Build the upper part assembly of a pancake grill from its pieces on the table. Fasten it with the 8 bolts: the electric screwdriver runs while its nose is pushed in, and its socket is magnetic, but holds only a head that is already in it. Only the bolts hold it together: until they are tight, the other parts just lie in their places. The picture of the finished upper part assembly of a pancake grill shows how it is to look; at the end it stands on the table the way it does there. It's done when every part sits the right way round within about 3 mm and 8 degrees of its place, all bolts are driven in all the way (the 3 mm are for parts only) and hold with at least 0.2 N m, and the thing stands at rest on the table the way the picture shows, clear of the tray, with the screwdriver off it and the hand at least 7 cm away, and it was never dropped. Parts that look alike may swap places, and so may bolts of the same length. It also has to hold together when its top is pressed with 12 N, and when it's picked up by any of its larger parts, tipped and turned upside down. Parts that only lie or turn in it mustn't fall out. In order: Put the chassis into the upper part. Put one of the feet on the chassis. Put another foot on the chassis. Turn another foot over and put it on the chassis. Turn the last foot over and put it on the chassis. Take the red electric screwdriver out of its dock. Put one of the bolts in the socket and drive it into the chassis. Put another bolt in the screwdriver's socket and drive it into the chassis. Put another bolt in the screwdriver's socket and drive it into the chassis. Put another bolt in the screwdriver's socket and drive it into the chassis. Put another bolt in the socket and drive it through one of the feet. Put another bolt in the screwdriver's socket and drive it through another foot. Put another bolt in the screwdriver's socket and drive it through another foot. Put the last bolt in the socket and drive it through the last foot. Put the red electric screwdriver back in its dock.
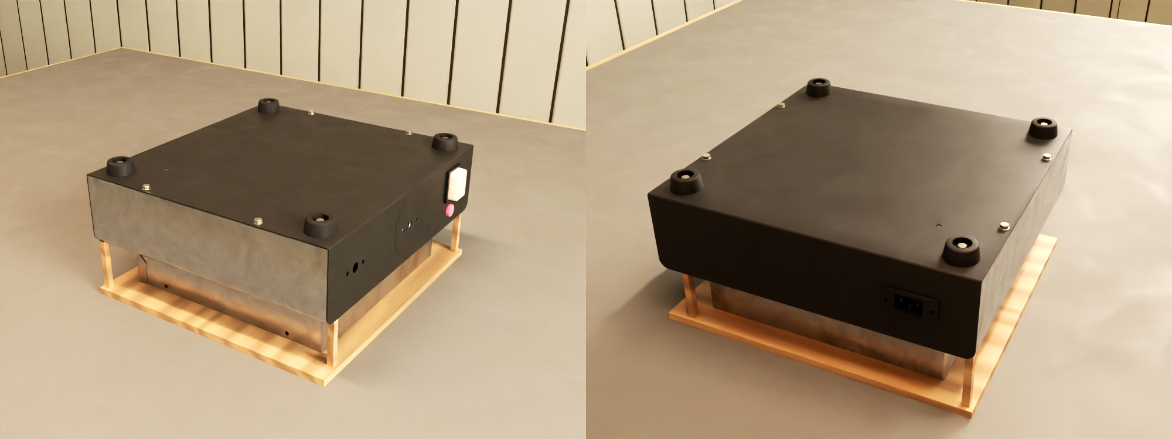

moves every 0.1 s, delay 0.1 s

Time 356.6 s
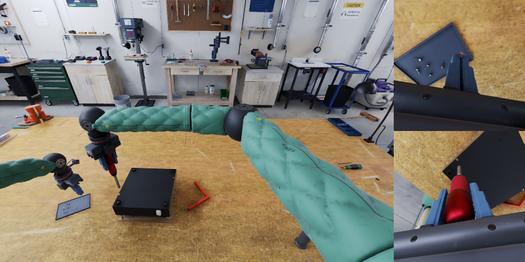C533 R416629379500600500550500587034e542568363 L358687389523597501593479469002e321577277

R523480498 L545463492507521479500e500500499
R524480498 L552469491509520479500
R525481497 L554474490511519478500
R525483496 L556477489514520477500
R525483496 L556478489516519476500
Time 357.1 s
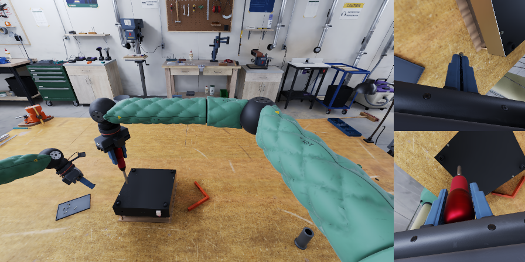C533 R428620378500600500550500587034e554563365 L382670385558581501560457433002e318576271

R526485496 L556480489517518476500
R527488496 L558482488518516476500e506518509
R525494497 L557485489519514477500
R519501497 L556489490519511479500
R511508497 L557496490519510479500
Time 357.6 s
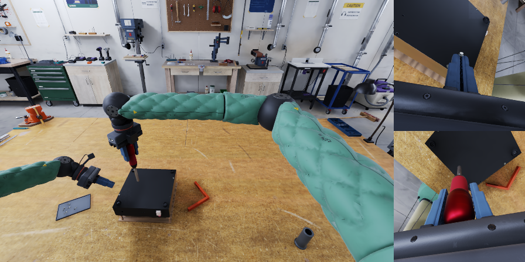C533 R441615377500600500550500587034e566560366 L411661380586551501520468407002e319583271

R504510498 L555500491520509479500e514535517
R501509499 L553501493520507479500
R501505499 L545501496517504483500
L535502497510502489500
R502498498 L523501497505501495500
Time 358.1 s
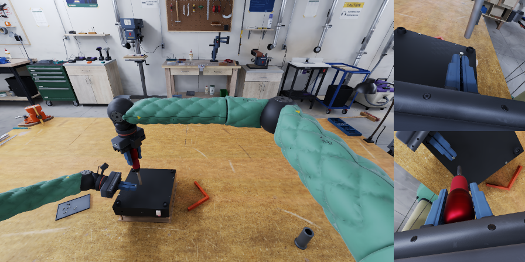C533 R442620376500600500550500587034e569563366 L438662377598519501501498400002e324598275

L511499498
hold
hold
R500498499
hold
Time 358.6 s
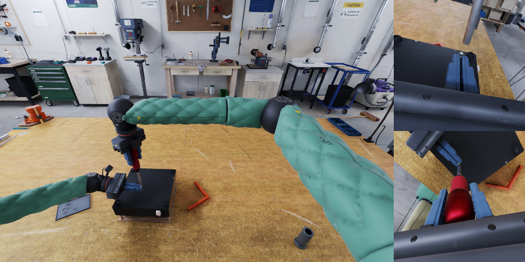C533 R442620377500600500550500587034e569563366 L441662377599517501501500400002e326603277

hold
hold
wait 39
R501499499 L501497498
R501500499501500501500 L502496498
R500501499 L502495498
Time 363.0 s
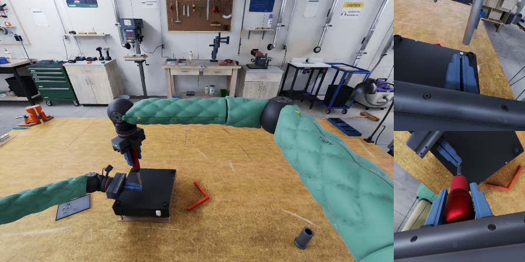C533 R442621377500600500550500587034e568563366 L441662377599517501501500400002e326602277

R500501499 L502495499
L501496499
L501497499
hold
hold
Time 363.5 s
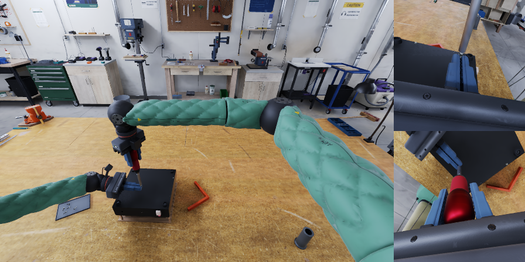C533 R442622377500600500550500587034e569564366 L442661377599517501501500400002e326602277

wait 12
L501497499
L502495499
L502494499
hold
hold
hold
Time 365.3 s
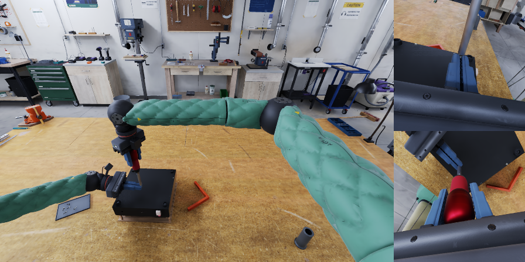C533 R442621377500600500550500587034e568563366 L442659377599517501501500400002e326601277

hold
hold
L501497499
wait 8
R501499499500499500500
R501499499500493500500
R501499499500485500500
R501499499500480500500
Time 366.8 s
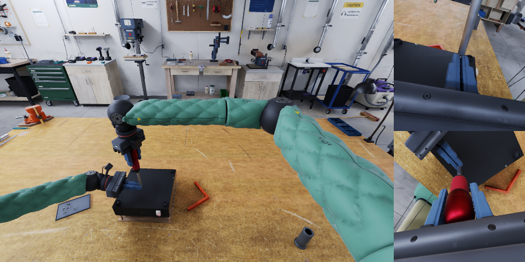C533 R442621377500600500543500590034e568563366 L442659377599517501501500400002e326601277

R501499499500479500500 L501498499
R501499499500479500500
R501499499500480500500
R502499499500479501500
R502499498500479501500
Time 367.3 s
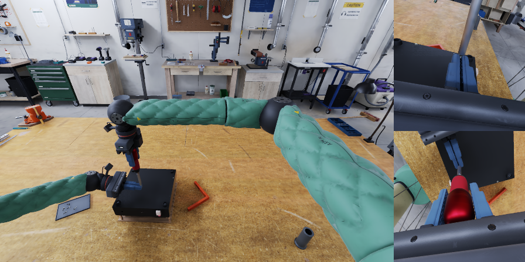C533 R442622377500600500507500600034e568563366 L442660377599517501501500400002e326601277

R501499499500479500500
R500498499501479500500
R500498499500480500500
R501497499500480501500 L501498498
R501497498500479501500
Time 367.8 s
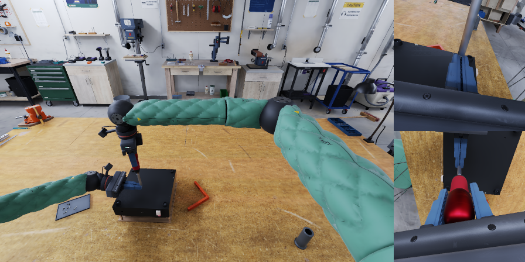C533 R442622377500600500468500595034e568563366 L442659377599517501501500400001e326601277

R501497499500479501500
R501498499501479500500 L501497499
R501498499501481501500 L501497499
R501498499500487501500
hold
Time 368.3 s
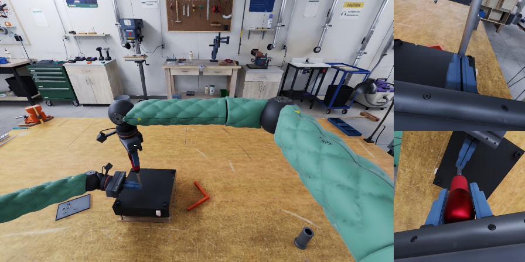C533 R442622377499600500436500577034e569563366 L442659377599517501501500400001e326601277

R501498499501499500500
hold
L501497499
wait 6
L501497498
hold
hold
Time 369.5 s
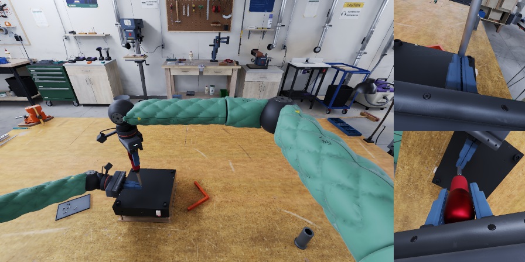C533 R442622377500600499434500575034e569563366 L442659377599517501501500400000e325601277

R501499499
hold
hold
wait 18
L501498499500500499514
L501498499500500500511
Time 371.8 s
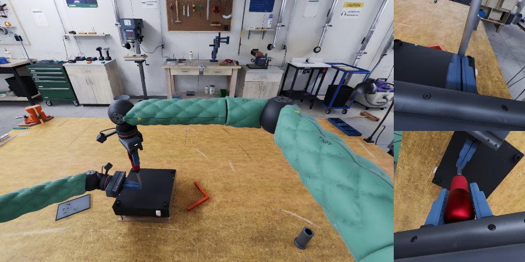C533 R442622377500600500434500575034e568563366 L442659377599517501501500400000e325601277

hold
hold
hold
R501495499 L497498499
R501491499 L489497499500500501500
R501488499 L477498499498500504500
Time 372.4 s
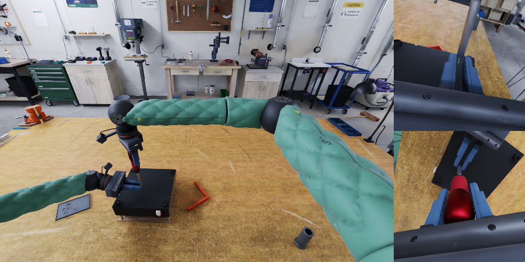C533 R442622377499600500434500575034e568563366 L441658377599517501501500400012e325601276

R501487498 L467500498496499508500
R506488499 L457504497494498512500
R513490499500499500500 L452509496492498515503
R522495500 L448513497490497519500
R528500501500498500500 L447517497489495524500
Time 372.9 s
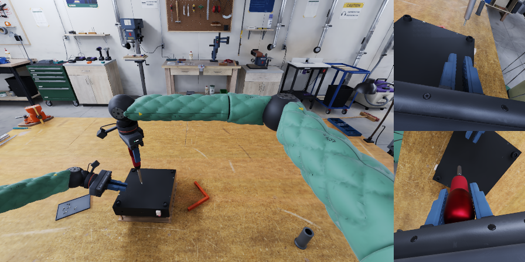C533 R444617377499600500434500575034e571560366 L422661376594533501504491400012e321591270

R531503502 L446517497489493526496
R531505501500499500500 L446517496490493524495
R530507500500498500500 L444517496491493523500
R529509500 L446517496492492521500
R528511500500499499500 L445517496493491521500
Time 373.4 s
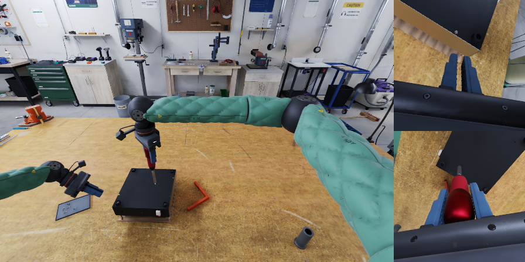C533 R459620378499600500431499573034e586562365 L392671375572569501523477405009e316581263

R527513500500498499500 L444517496493491522500e499494502
R523516500 L443519496494490524500
R518518500500499500500 L445519497494489525500
R512518499 L446522496495488526500
R506517499500499500500 L447525497496487526500
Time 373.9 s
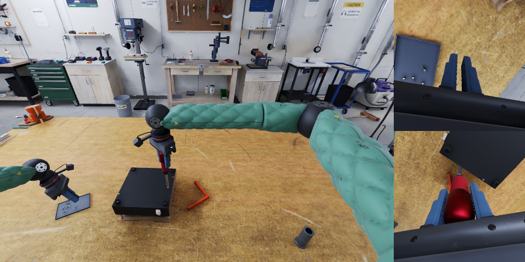C533 R471627379500600500430500571034e597566363 L361680373538592501549480415009e314575260

R502513499 L454529497498488523500
R500509498 L465533498499491518500
R501505498 L478533498499494513500
L492526499500497508500e507512520
R502498499 L500516499
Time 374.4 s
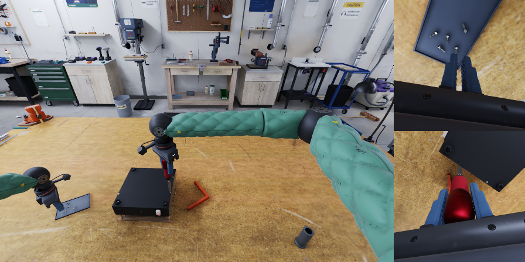C533 R473635379500600500429500570034e598570362 L339696372503600500568498427009e316578263

hold
hold
L501498498
hold
hold
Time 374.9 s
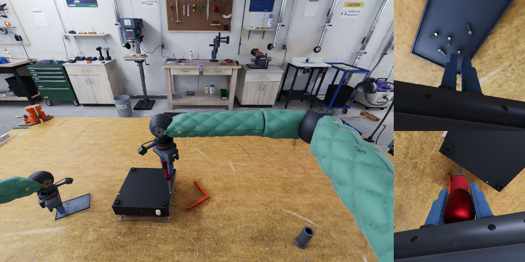C533 R473635379500600500429500570034e598570362 L339701372500600500569500428009e316579265

hold
hold
hold
hold
hold
hold
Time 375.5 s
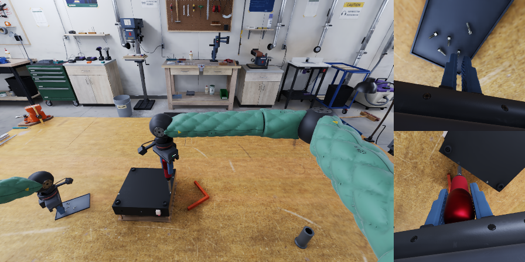C533 R473635379500600500429500570034e598570362 L339701372500600500569500428009e316579265

hold
hold
hold
hold
hold
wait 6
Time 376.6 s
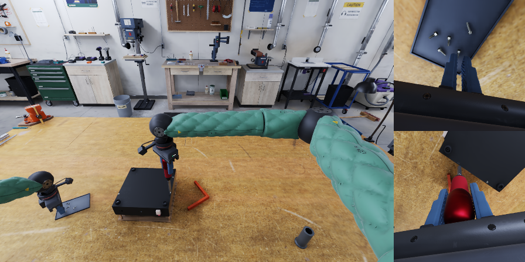C533 R473635379500600500429500570034e598570362 L339701372500600500569500428009e316579265

hold
hold
hold
hold
hold
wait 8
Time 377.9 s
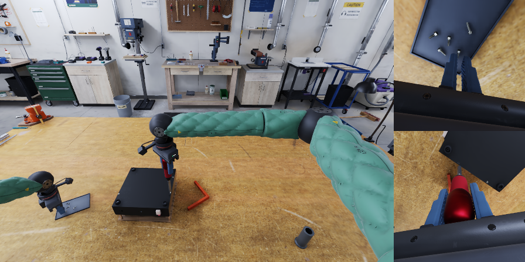C533 R473635379500600500429500570034e598570362 L339701372500600500569500428009e316579265

hold
hold
hold
hold
hold
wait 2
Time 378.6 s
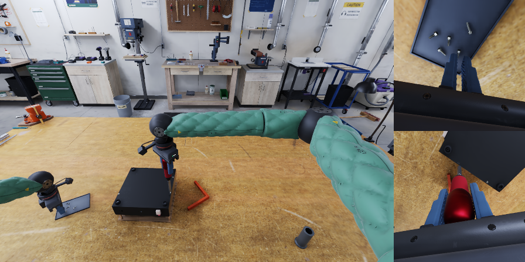C533 R473635379500600500429500570034e598570362 L339701372500600500569500428009e316579265

R499500497
R498502495
R498504495
R500504497
R501503498
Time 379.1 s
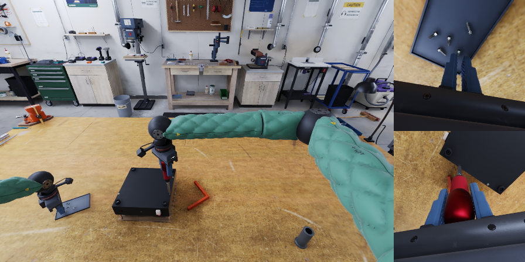C533 R472637378500600500429500570034e597571362 L339701372500600500569500428009e316579265

R501500499
hold
hold
hold
hold
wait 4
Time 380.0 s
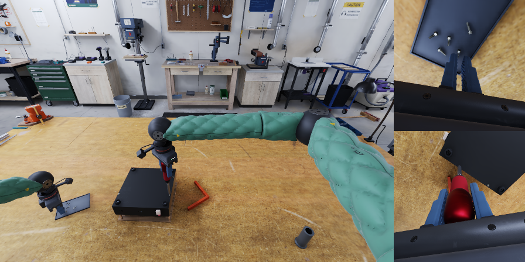C533 R472638378500600500429500570034e597571362 L339701372500600500569500428009e316579265

hold
hold
hold
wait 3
R502500499
R501501499
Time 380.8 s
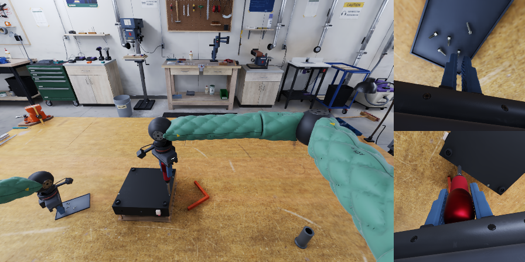C533 R472638378500600500429500570034e597571362 L339701372500600500569500428009e316579265

R501502499
R501502498
R501503498
R501502499
R501502499
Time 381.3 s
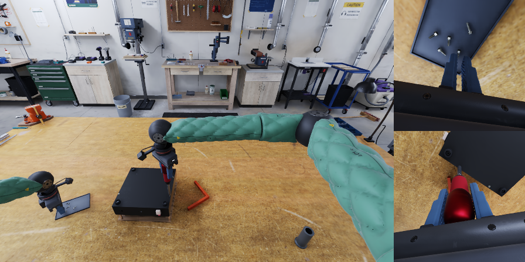C533 R472641378500600500429500570034e597573362 L339701372500600500569500428009e316579265

R501502499
R501498499
hold
R501498499
hold
